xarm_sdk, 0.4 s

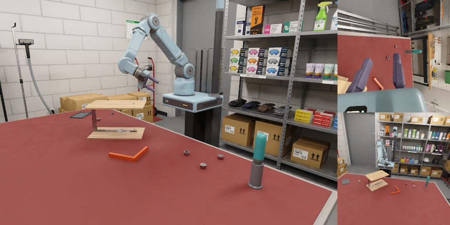R 463 171 302, -53 71 -47, -8 51 86, 45. Base. Camera 1220 1088 450, -66 -71 -26, -73 68 1
arm.set_servo_cartesian([463.4, 171.2, 301.7, 118.6, -12.2, -149.9])
arm.set_gripper_position(535)
base.move(0.0, 0.0, 0.0)

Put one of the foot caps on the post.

arm.set_servo_cartesian([472.8, 251.8, 252.0, 138.0, -15.1, -136.8])
arm.set_gripper_position(533)
